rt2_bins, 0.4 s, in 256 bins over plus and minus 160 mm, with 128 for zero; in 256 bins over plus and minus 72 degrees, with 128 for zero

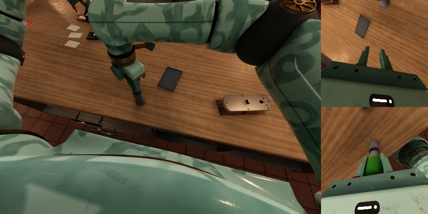R 388 169 145, -1 0 -100, -51 -86 0, 35. L 542 287 273, 4 -43 -90, -10 90 -43, 30. Base. Camera 171 14 485, 40 9 -91, 23 -97 0

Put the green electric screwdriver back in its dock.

0 128 128 123 128 128 128 197 128 128 128 128 128 128 185 128 128 128
